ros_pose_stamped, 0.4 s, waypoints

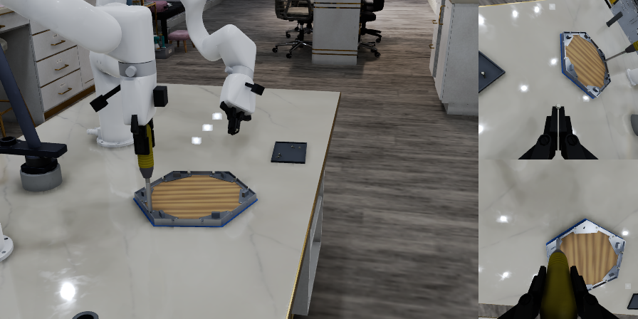R 348 -112 190, 0 0 -100, -12 99 0, 34. L 451 281 93, 5 -74 -67, -66 -53 53, 2. Camera 814 -1153 620, -22 89 -39, 97 23 -2
right_pose: {position: {x: 0.3483, y: -0.1120, z: 0.1903}, orientation: {x: -0.060, y: 0.998, z: 0.002, w: 0.000}}
right_gripper: {position: 0.0340}
left_pose: {position: {x: 0.4506, y: 0.2814, z: 0.0931}, orientation: {x: 0.858, y: -0.317, z: 0.165, w: 0.369}}
left_gripper: {position: 0.0019}

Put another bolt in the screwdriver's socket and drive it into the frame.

right_pose: {position: {x: 0.3483, y: -0.1121, z: 0.1913}, orientation: {x: -0.060, y: 0.998, z: 0.002, w: 0.001}}
right_gripper: {position: 0.0003}
left_pose: {position: {x: 0.4211, y: 0.2637, z: 0.0936}, orientation: {x: 0.693, y: -0.550, z: 0.295, w: 0.361}}
left_gripper: {position: 0.0000}
